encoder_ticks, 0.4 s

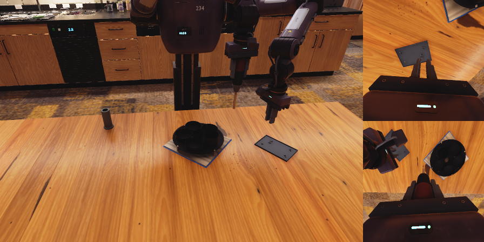R joints 124 -15 -107 77 -72 37 -3, 413 150 1064, 0 0 -100, 11 -99 0, 37. L joints 108 50 -126 100 -66 7 -114, 479 283 892, 0 -1 -100, -95 -31 1, 14. Torso joints 740. Base. Camera 1251 -133 1420, -83 6 -55, 8 100 -1
3454,1878,836,2928,1229,2469,2013,37,3273,2623,612,3188,1296,2128,750,14,740,0,0,2048

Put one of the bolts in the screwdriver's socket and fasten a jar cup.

3455,1877,836,2927,1228,2470,2012,27,3273,2623,611,3188,1296,2128,750,14,740,0,0,2048
